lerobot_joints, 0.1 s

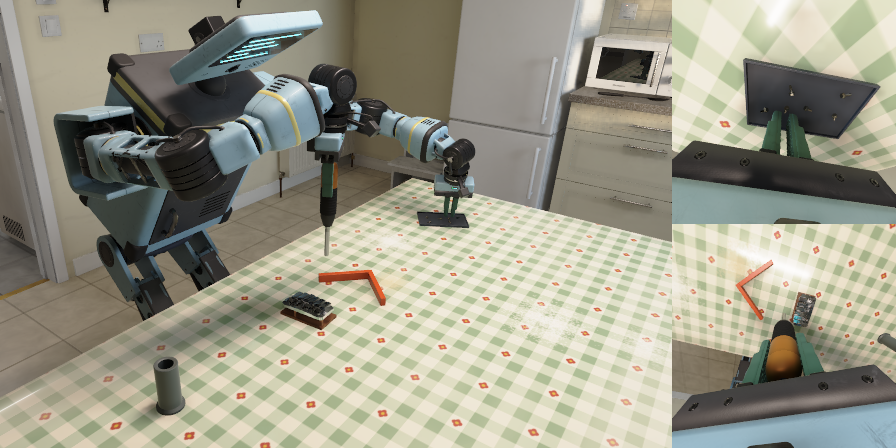R joints 129 12 -71 86 -83 111 48, 493 -20 1037, -1 -1 -100, 49 -87 0, 34. L joints 107 66 -86 72 -104 88 -53, 508 590 784, -12 22 -97, -87 -50 0, 9. Torso joints 349. Base. Camera 1109 -866 1429, -52 74 -41, 81 59 3
{"right_j1.pos": 128.5, "right_j2.pos": 11.6, "right_j3.pos": -70.9, "right_j4.pos": 86.3, "right_j5.pos": -83.2, "right_j6.pos": 111.4, "right_j7.pos": 47.7, "right_grip.pos": 31, "left_j1.pos": 106.7, "left_j2.pos": 66.2, "left_j3.pos": -85.8, "left_j4.pos": 71.8, "left_j5.pos": -104.4, "left_j6.pos": 88.1, "left_j7.pos": -53.2, "left_grip.pos": 8, "t1.pos": 348.7, "forward.pos": 0.0, "left.pos": 0.0, "turn_left.pos": 0.0}

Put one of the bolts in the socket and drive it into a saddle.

{"right_j1.pos": 128.6, "right_j2.pos": 11.6, "right_j3.pos": -70.8, "right_j4.pos": 86.3, "right_j5.pos": -83.1, "right_j6.pos": 111.5, "right_j7.pos": 47.7, "right_grip.pos": 0, "left_j1.pos": 106.4, "left_j2.pos": 66.3, "left_j3.pos": -85.8, "left_j4.pos": 72.0, "left_j5.pos": -104.4, "left_j6.pos": 87.8, "left_j7.pos": -53.0, "left_grip.pos": 9, "t1.pos": 348.8, "forward.pos": 0.0, "left.pos": -0.2, "turn_left.pos": 0.0}
